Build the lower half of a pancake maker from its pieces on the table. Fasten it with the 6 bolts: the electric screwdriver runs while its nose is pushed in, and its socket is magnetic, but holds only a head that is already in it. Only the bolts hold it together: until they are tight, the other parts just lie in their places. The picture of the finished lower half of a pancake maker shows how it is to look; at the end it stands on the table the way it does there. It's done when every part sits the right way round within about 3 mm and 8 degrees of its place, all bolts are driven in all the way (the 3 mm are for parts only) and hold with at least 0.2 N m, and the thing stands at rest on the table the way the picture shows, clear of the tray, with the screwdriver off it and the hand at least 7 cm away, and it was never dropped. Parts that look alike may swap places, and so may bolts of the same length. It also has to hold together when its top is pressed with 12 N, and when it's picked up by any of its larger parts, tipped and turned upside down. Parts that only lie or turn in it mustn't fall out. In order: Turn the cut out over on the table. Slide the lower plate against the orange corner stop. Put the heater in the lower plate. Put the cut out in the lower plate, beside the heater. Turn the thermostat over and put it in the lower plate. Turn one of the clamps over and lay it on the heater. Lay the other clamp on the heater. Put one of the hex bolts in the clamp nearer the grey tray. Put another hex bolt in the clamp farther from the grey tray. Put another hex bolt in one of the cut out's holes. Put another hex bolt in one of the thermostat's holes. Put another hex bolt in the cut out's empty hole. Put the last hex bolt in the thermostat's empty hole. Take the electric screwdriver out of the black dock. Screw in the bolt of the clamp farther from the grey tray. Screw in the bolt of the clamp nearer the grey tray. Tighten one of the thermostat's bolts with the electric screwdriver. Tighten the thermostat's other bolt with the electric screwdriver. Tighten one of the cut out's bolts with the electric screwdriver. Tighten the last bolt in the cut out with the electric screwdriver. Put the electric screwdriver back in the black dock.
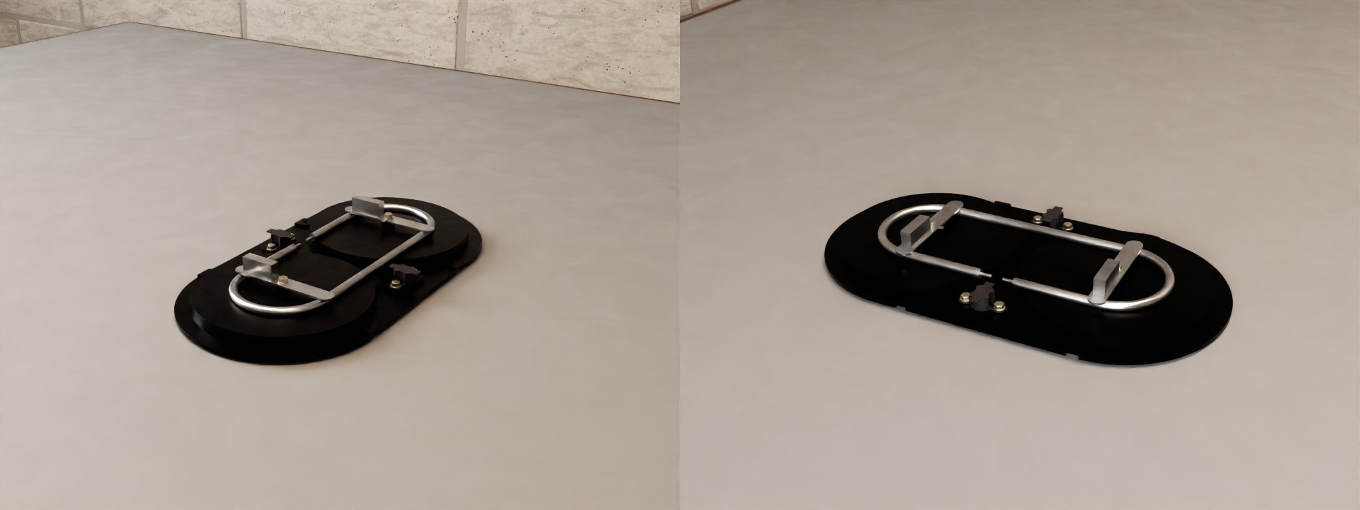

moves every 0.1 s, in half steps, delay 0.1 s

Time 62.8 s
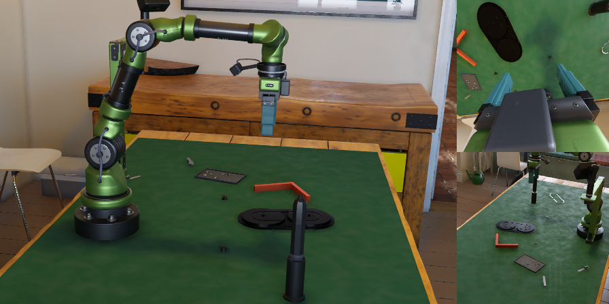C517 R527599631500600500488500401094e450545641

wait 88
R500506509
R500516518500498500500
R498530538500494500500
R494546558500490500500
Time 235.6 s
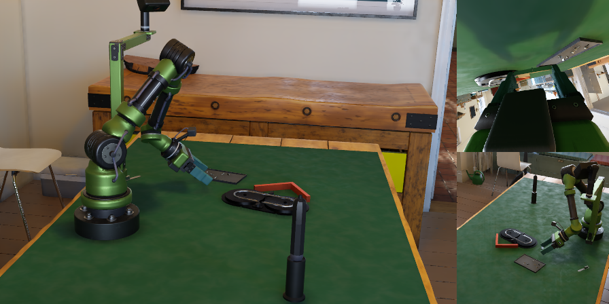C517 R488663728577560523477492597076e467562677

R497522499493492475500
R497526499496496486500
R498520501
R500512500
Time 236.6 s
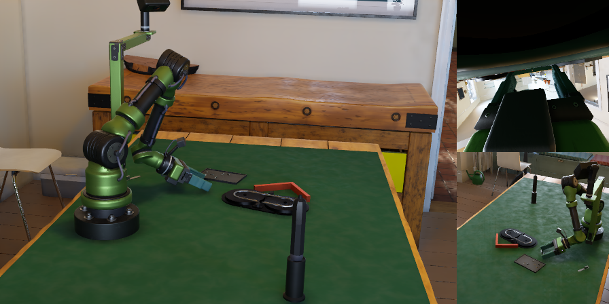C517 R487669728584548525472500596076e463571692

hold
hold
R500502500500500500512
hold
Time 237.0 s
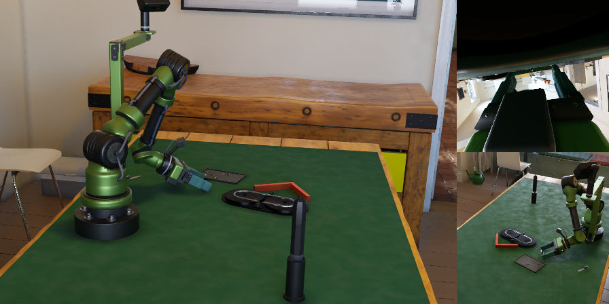C517 R487669728584547525472500596076e463571692

hold
hold
hold
hold
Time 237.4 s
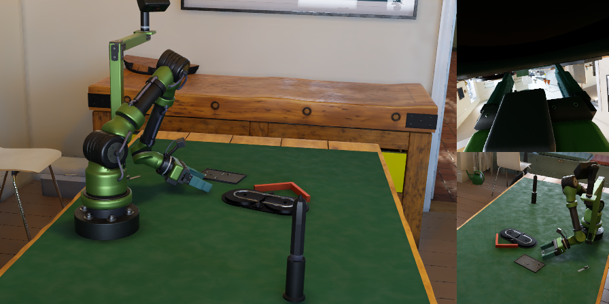C517 R487669728584547525472500596088e463571693

hold
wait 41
R500494500
R501486502
R500474500503504505500
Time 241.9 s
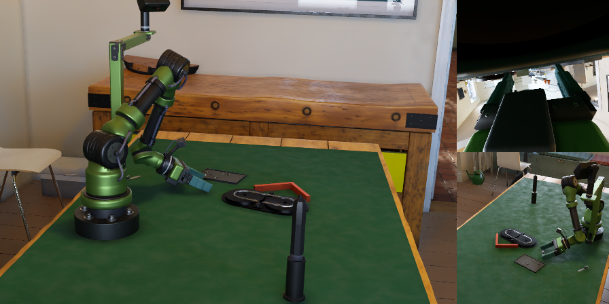C517 R487668728584547525472500596088e463571692

R497462499509508514500e508464452
R498460496518514525500
R499468494526524536500
R499478494530532545500
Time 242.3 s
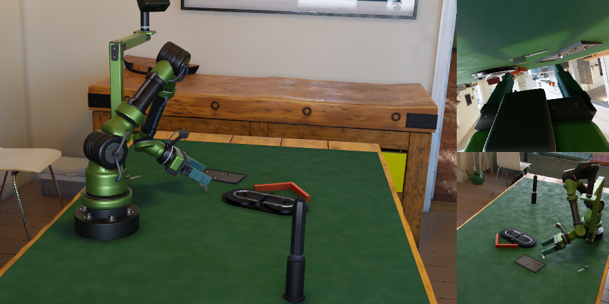C517 R487661728581554523478491597088e465564683

R500488496532538549500
R499494494530542550500e534494427
R499498494527546552460
R499502494523548549460
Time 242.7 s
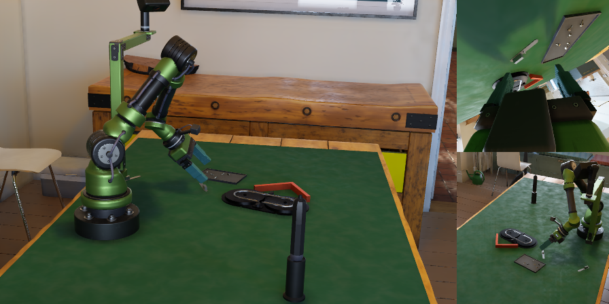C517 R487658726564575518512467594088e470559666

R499506494520552548460
R498510492515554546500e544532462
R498514492511554546460
R498516492506556546462
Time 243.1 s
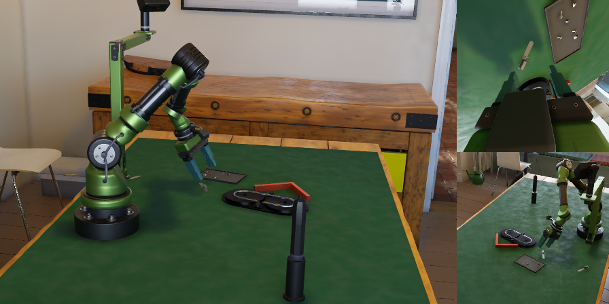C517 R486659725539592511557467575058e478563656

R499518494503558543500
R500522496500554538500
R500526496497546532500
R500524496497532521500e524536500
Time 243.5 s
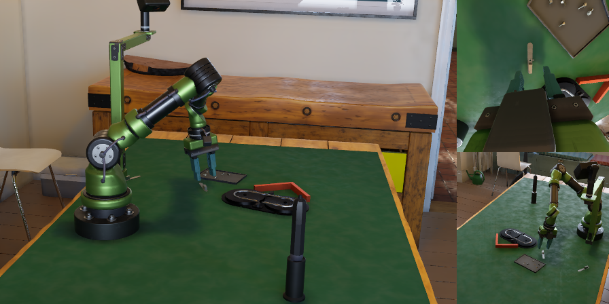C517 R486663724511599503590489543036e486572652

R500520496497518512500
R501512497
hold
hold
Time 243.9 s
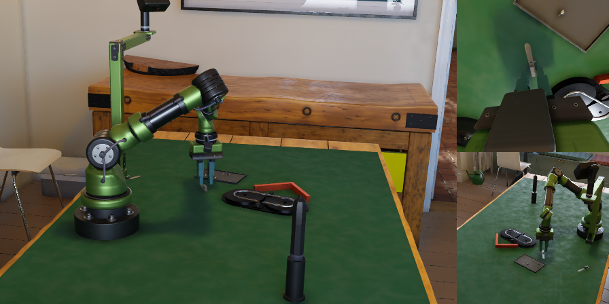C517 R486667723500600500596500528020e490577652

hold
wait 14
R498504501
R497512499
R497516499
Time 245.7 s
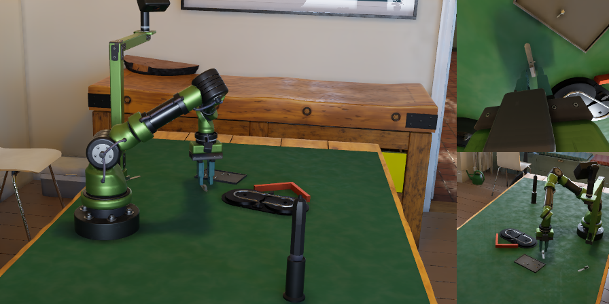C517 R486667723500600500596500528020e490577652

R497516499
R498512501
hold
R502500499
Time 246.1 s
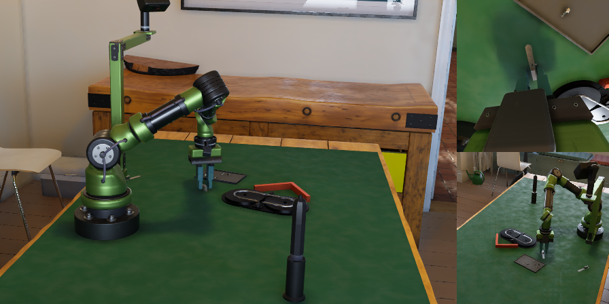C517 R486671723500600500596500528020e491579653

R502498499500500500480
hold
R500500500
hold
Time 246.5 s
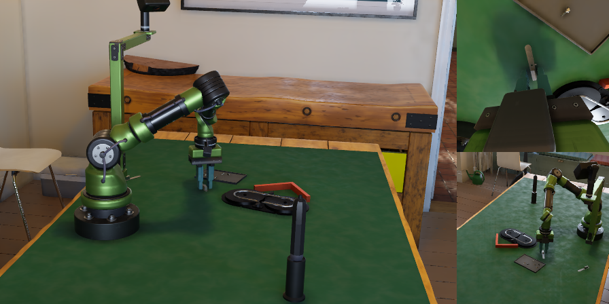C517 R486671723500600500596500528020e491579653

hold
hold
hold
hold
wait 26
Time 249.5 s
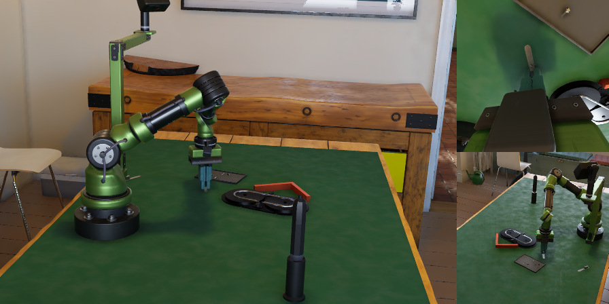C517 R486671723500600500596500528006e491579653

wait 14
R500496500
R499488498
R499474498500502500500
R502460499
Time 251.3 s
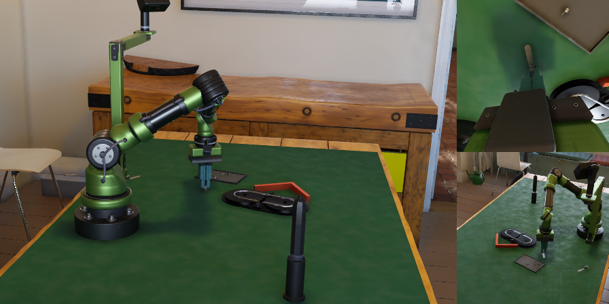C517 R486669722500600500596500528006e490578653

R514456491500508500500
R527460478500518500500
R546470465500530500500e494488459
R563484450500544500500
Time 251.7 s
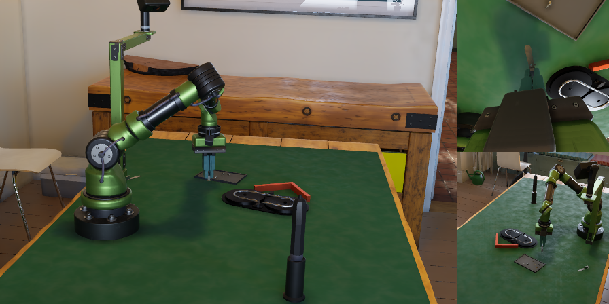C517 R490660719500600500598500519006e487573649

R574494441500552500500
R577498437500554500500
R570502438500552500500e497502457
R564506443500548500500
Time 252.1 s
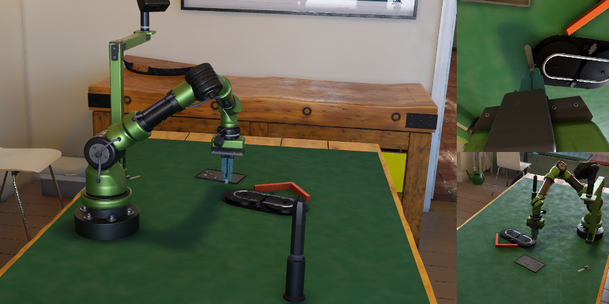C517 R505659707500600500598500481006e486572639

R549516455500538500500
R535524470499524498500
R517524485499512498500
R505520497
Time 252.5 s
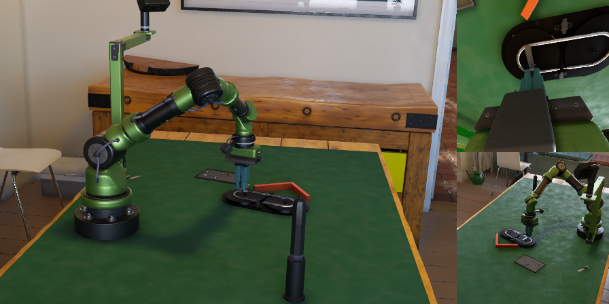C517 R514663699500600500591500458006e487573633

R501512502
R498504501
hold
hold
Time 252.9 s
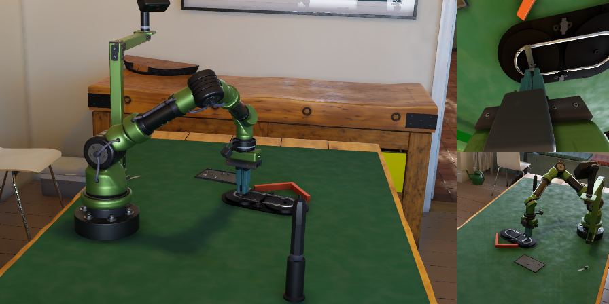C517 R515665699501600500591499458006e488575633

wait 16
R500502500500502500500
R500504500
R503506501
R503506501
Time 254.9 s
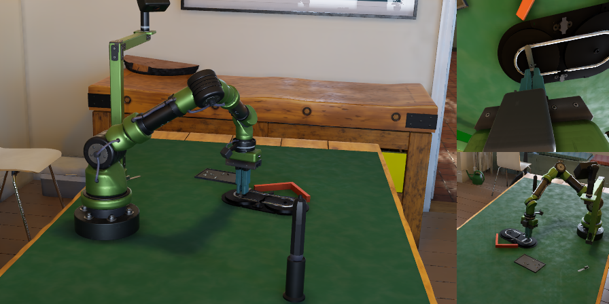C517 R515665699501600500590499457006e488575633

R501506502
R501504502
hold
hold
